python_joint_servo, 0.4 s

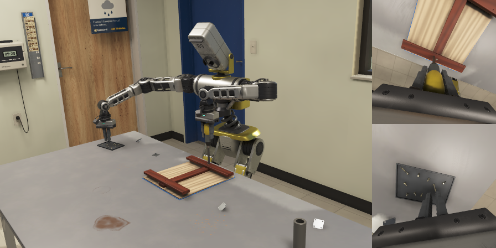R joints 79 77 -99 60 -82 72 -45, 387 -613 800, 0 0 -100, 45 -89 0, 11. L joints 107 44 -100 126 -80 84 81, 335 136 944, 0 0 -100, 0 -100 0, 34. Torso joints 362. Base. Camera 1685 1253 1529, -70 -65 -29, -67 74 -5
right.servo_j([1.373, 1.346, -1.722, 1.045, -1.432, 1.254, -0.791])
right.gripper.move(0.011)
left.servo_j([1.866, 0.773, -1.750, 2.207, -1.391, 1.474, 1.409])
left.gripper.move(0.034)
torso.move(0.362)
base.move(0.000, 0.000, 0.000)

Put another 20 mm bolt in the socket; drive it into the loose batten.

right.servo_j([1.345, 1.313, -1.724, 0.992, -1.411, 1.231, -0.823])
left.servo_j([1.861, 0.778, -1.753, 2.212, -1.401, 1.465, 1.409])
left.gripper.move(0.025)
